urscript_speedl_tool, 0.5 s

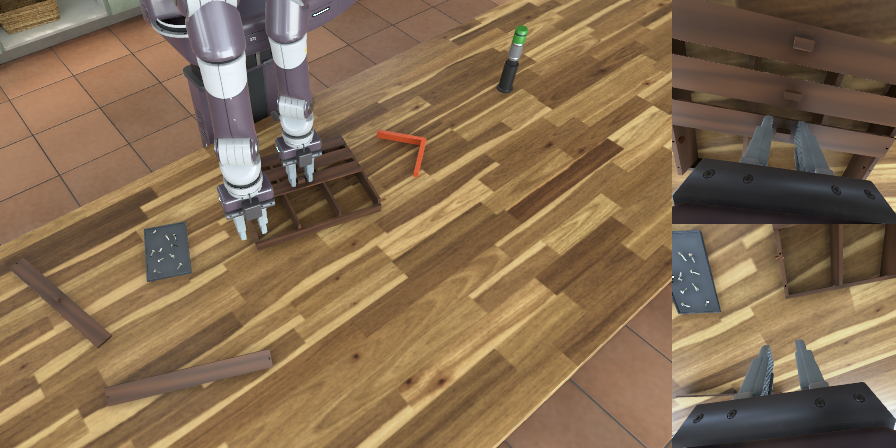R -159 871 700, 1 100 0, 92 -1 39, 32. L -76 967 936, 0 100 0, 92 0 40, 31. Base. Camera 1022, 1 77 63, 100 -1 0

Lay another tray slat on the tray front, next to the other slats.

speedl(in_tool([0.008, -0.030, 0.003, 0.00, 0.00, 0.08]), a=5) # right
rq_move(159) # right
speedl(in_tool([-0.001, 0.000, -0.022, 0.00, 0.00, 0.00]), a=5) # left
rq_move(169) # left
set_base([0.000, 0.000, 0.000])
